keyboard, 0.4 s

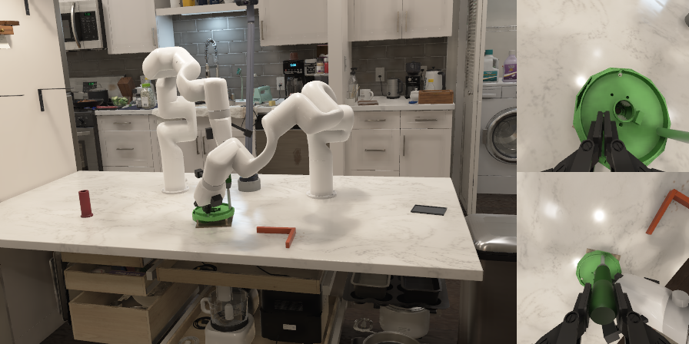R -136 374 1739, 6 100 0, 20 -1 -98, 30. L -208 534 1697, -25 76 60, 87 -10 49, 3. Camera 603, -1 24 97, 100 5 0

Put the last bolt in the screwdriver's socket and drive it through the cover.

R> x10 L> f2 z2
